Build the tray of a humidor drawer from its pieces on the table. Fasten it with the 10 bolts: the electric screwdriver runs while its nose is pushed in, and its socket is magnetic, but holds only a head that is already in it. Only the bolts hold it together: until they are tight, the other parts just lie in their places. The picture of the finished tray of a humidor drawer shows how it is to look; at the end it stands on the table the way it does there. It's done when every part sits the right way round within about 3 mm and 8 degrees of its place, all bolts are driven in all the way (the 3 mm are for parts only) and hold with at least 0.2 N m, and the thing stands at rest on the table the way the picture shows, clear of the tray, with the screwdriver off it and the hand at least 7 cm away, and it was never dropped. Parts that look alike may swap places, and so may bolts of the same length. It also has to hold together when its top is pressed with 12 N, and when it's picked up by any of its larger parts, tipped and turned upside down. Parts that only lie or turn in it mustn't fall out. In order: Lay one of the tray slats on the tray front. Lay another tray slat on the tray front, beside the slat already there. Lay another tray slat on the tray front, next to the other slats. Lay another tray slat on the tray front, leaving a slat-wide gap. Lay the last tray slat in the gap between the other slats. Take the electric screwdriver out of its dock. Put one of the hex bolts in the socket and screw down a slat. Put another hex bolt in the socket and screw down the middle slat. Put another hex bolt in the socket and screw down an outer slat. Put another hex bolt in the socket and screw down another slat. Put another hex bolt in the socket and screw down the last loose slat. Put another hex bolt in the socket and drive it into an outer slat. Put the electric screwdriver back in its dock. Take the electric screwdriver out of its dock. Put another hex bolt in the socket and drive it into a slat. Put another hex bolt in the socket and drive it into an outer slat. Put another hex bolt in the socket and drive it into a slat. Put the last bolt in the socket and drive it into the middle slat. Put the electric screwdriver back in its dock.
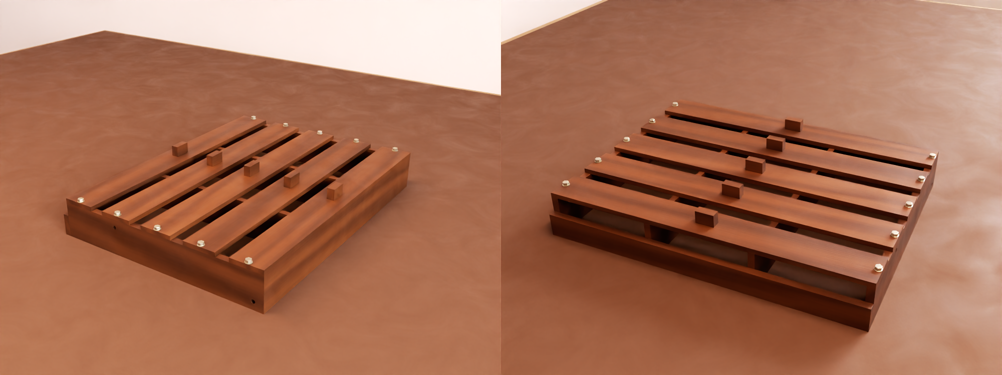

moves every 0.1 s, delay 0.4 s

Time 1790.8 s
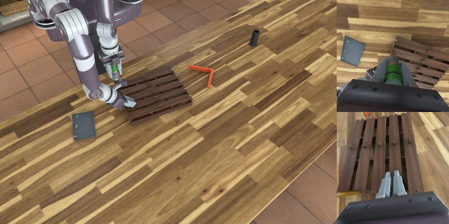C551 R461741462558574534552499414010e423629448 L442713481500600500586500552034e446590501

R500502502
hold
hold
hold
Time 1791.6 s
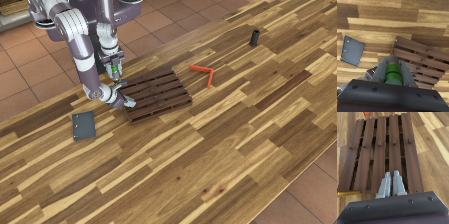C551 R461741462558574534552499414010e423629448 L442713481500600499586500552034e446590501

hold
hold
hold
hold
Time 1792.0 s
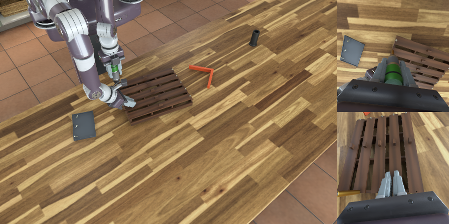C551 R462741462558574534552499414010e423629448 L442713481501600499586500552033e446590501

hold
hold
hold
hold
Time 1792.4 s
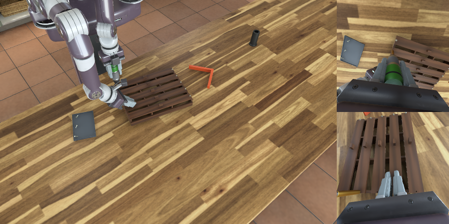C551 R462741462558574534552499414010e423629448 L443713481500600500586500552034e446590501

hold
hold
hold
hold
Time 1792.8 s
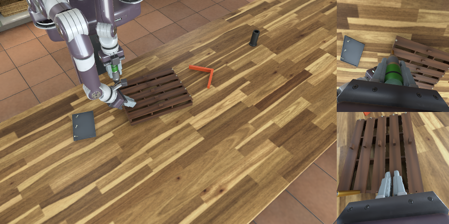C551 R462741462558574534551499414010e423629448 L443713481501600500586500552033e446590501

hold
hold
hold
L499503501
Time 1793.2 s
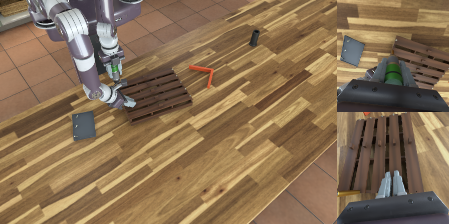C551 R462741462558574534551499414010e423629448 L443713481500600500586500552034e446590501

L499502501
hold
hold
hold
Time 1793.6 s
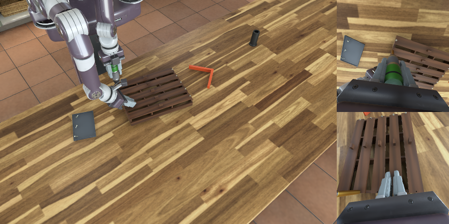C551 R462741462558574534551499414010e423629448 L442713481500600499586500552033e446590501

hold
hold
hold
hold
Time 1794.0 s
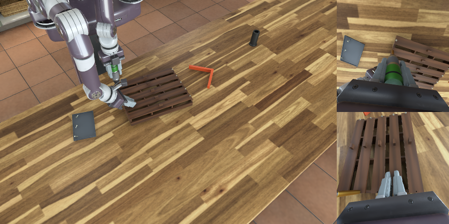C551 R462741462558574534551499414010e423629448 L442713481500600500586500552034e446590501

hold
hold
hold
hold
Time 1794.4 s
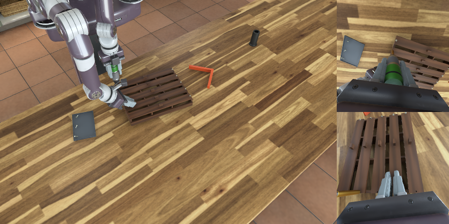C551 R462741462558574534551499414010e423629448 L442713481501600500586500552034e446590501

hold
hold
hold
hold
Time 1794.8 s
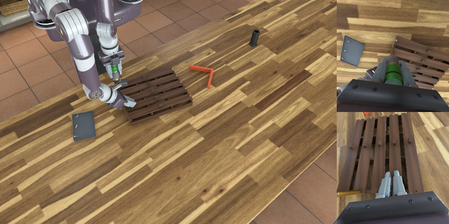C551 R462741462558574534551499414010e423629448 L443713481501600500586500552034e446590501

hold
hold
hold
hold
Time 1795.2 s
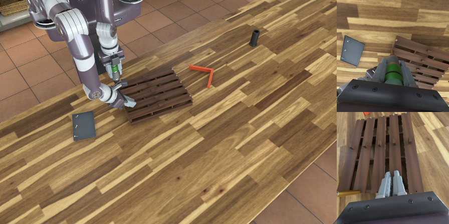C551 R462741462558574534551499414010e423629448 L443713481501600499586500552034e446589501

L499503501
hold
hold
hold
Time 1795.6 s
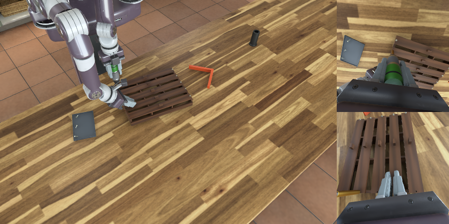C551 R462741462558574534551499414010e423629448 L442713481501600500586500552033e446589501

hold
hold
hold
hold
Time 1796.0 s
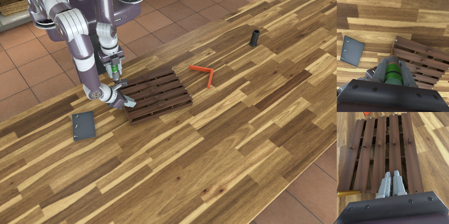C551 R462741462558574534551499414010e423629448 L442713481501600500586500552034e446590501

hold
hold
hold
hold
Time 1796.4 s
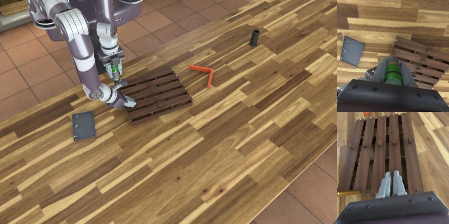C551 R462741462558574534551499414010e423629448 L442713481500600500586500552034e446590501

hold
hold
hold
hold
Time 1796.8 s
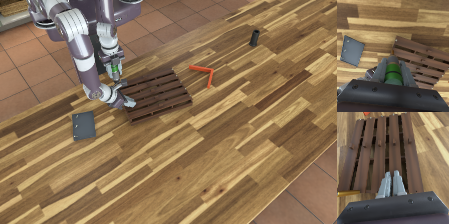C551 R462741462558574534551499414010e423629448 L442713481500600500586500552034e446590501

hold
hold
hold
hold
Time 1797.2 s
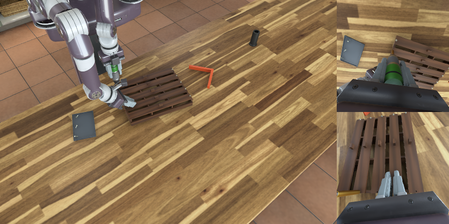C551 R462741462558574534551499414010e423629448 L442713481501600500586500552034e446590501

hold
hold
hold
hold
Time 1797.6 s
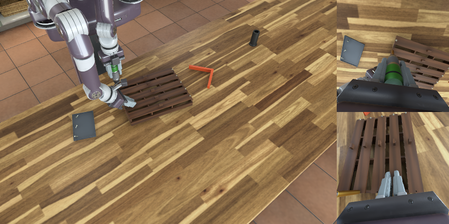C551 R462741462558574534551499414010e423629448 L442713481501600500586500552034e446590501

hold
hold
hold
hold
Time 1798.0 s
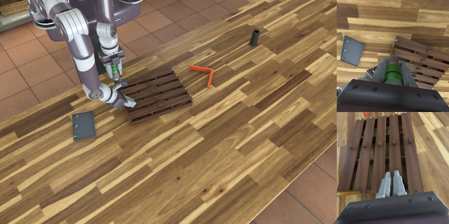C551 R462741462558574534551499414010e423629448 L442713481500600500586500552034e446590501

hold
hold
hold
hold
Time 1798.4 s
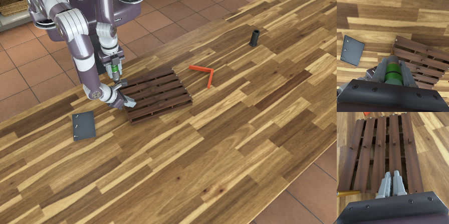C551 R462741462558574534551499414010e423629448 L443713480501600499586500552034e446590501

hold
hold
hold
hold
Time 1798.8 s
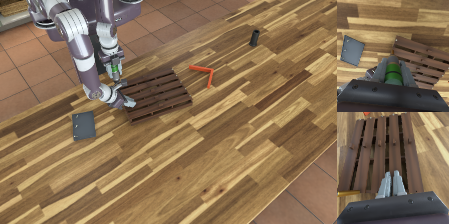C551 R462741462558574534551499414010e423629448 L443713480501600499586500552033e446590501

hold
hold
hold
hold
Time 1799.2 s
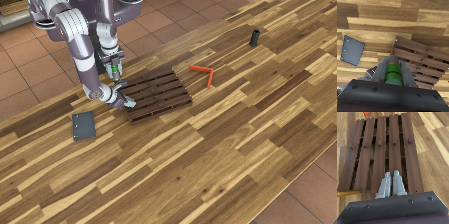C551 R462741462558574534551499414010e423629448 L443713480501600500586500552034e446590501

hold
hold
hold
hold
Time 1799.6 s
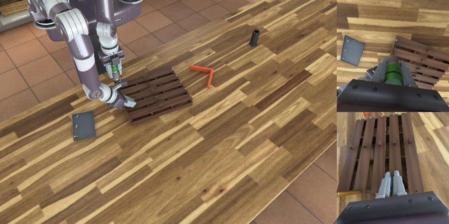C551 R462741462558574534551499414010e423629448 L443713481501600499586500552033e446589501

hold
hold
hold
hold
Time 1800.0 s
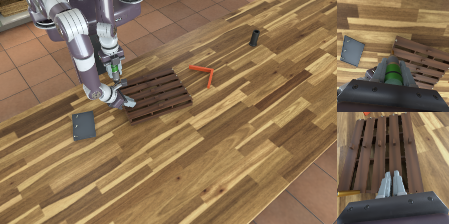C551 R462741462558574534551499414010e423629448 L442713481500600500586500552034e446590501

hold
hold
hold
hold
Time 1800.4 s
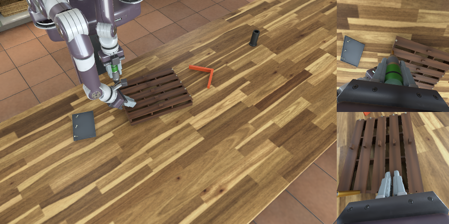C551 R462741462558574534551499414010e423629448 L442713481500600500586500552034e446590501

hold
hold
hold
hold
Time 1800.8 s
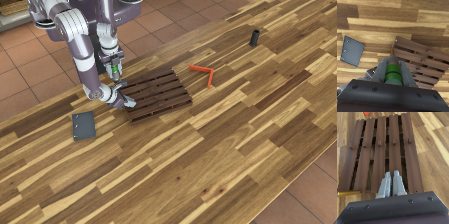C551 R462741462558574534551499414010e423629448 L442713481500600500586500552034e446590501

hold
hold
hold
hold
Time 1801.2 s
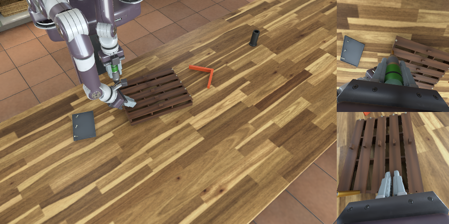C551 R462741462558574534551499414010e423629448 L442713481500600500586500552034e446590501

hold
hold
hold
hold
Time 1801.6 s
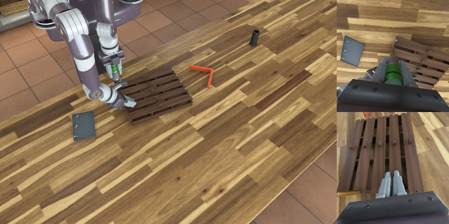C551 R462741462558574534551499414010e423629448 L442713481500600500586500552034e446590501

hold
hold
hold
hold
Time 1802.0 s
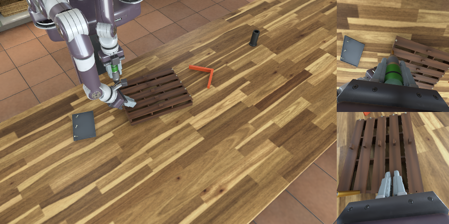C551 R462741462558574534551499414010e423629448 L442713481500600500586500552034e446590501

hold
hold
hold
hold
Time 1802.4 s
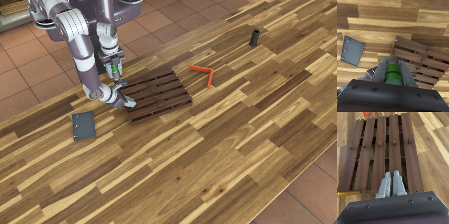C551 R462741462558574534551499414010e423629448 L442713481500600500586500552034e446590501

hold
hold
hold
hold
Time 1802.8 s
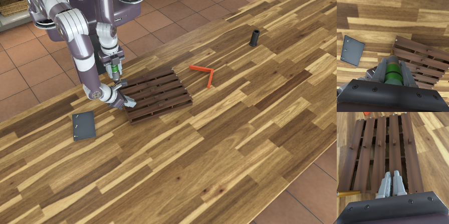C551 R462741462558574534551499414010e423629448 L443713480501600499586500552034e446589501

hold
hold
hold
hold
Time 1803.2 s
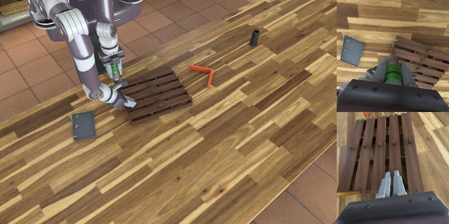C551 R462741462558574534551499414010e423629448 L443713481500600499586500552034e446590501

hold
hold
hold
hold
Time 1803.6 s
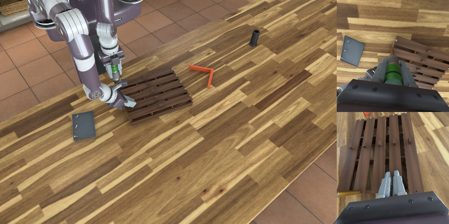C551 R462741462558574534551499414010e423629448 L442713481500600500586500552034e446590501

hold
hold
hold
hold
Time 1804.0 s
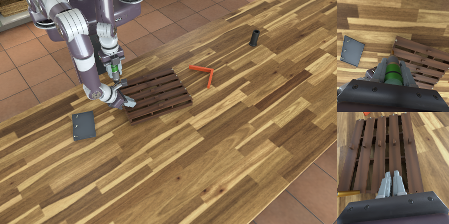C551 R462741462558574534551499414010e423629448 L442713481500600500586500552034e446590501

hold
hold
hold
hold
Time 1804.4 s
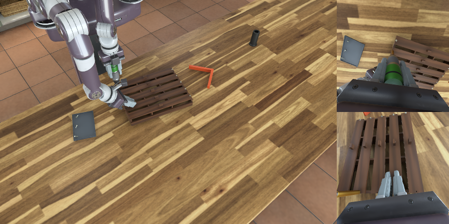C551 R462741462558574534551499414010e423629448 L442713481500600500586500552034e446590501

hold
hold
hold
hold
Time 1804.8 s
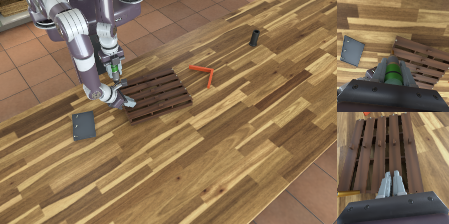C551 R462741462558574534551499414010e423629448 L442713481501600500586500552034e446590501

hold
hold
hold
hold
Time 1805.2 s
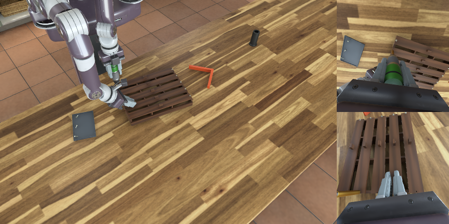C551 R462741462558574534551499414010e423629448 L442713481500600500586500552034e446590501

hold
hold
hold
hold
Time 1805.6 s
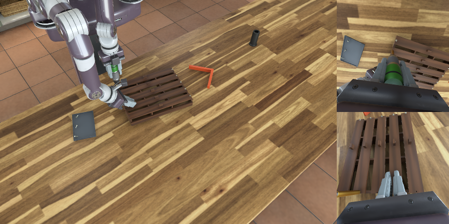C551 R462741462558574534551499414010e423629448 L442713481500600500586500552034e446590501

hold
hold
hold
hold
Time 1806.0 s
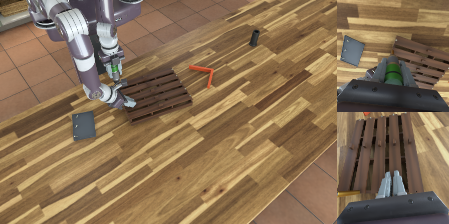C551 R462741462558574534551499414010e423629448 L442713481500600499586500552034e446590501

hold
hold
hold
hold
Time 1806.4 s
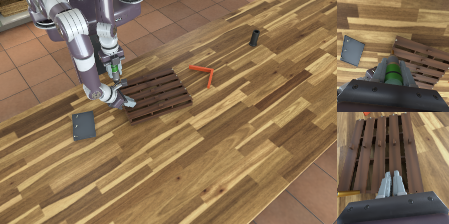C551 R462741462558574534551499414010e423629448 L443713481500600499586500552034e446590501

hold
hold
hold
hold
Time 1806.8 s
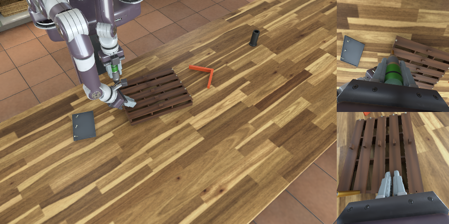C551 R462741462558574534551499414010e423629448 L442713481501600500586500552033e446590501

hold
hold
hold
hold
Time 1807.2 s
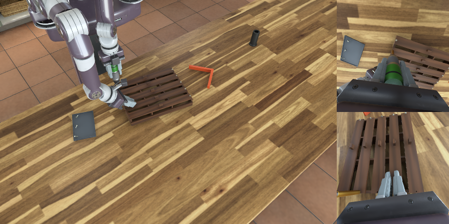C551 R462741462558574534552499414010e423629448 L442713481501600499586500552034e446590501

hold
hold
hold
hold
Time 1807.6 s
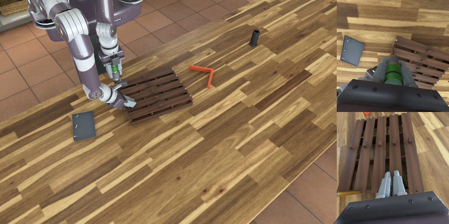C551 R462741462558574534551499414010e423629448 L443713480501600499585499552033e446590501

hold
hold
hold
hold
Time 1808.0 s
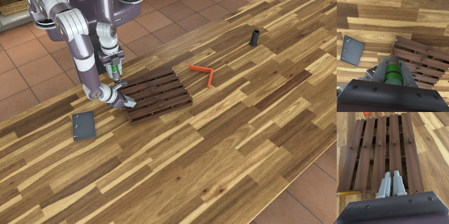C551 R462741462558574534552499414010e423629448 L443713480501600499586500552034e446590501

hold
hold
hold
hold
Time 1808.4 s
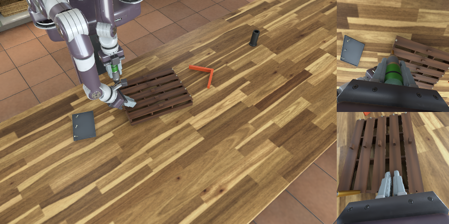C551 R462741462558574534552499414010e423629448 L442713481501600499586500552034e446589501

hold
hold
hold
hold
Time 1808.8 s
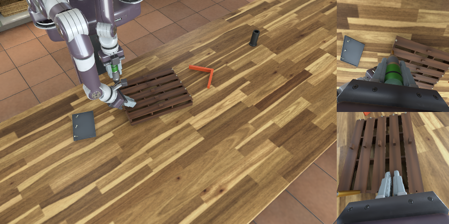C551 R462741462558574534552499414010e423629448 L442713481501600500586500552034e446590501

hold
hold
hold
hold
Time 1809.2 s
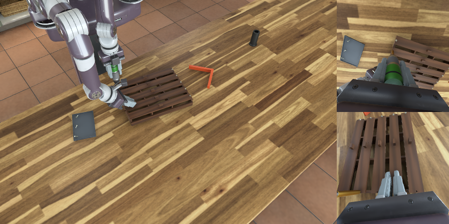C551 R462741462558574534551499414010e423629448 L443713481500600500586500552034e446590501

hold
hold
hold
hold
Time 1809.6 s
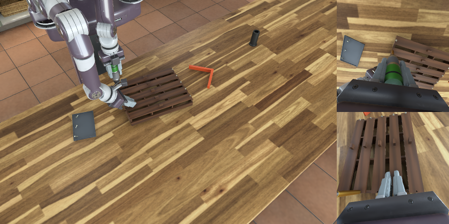C551 R462741462558574534551499414010e423629448 L443713481501600500586500552034e446590501

hold
hold
hold
hold
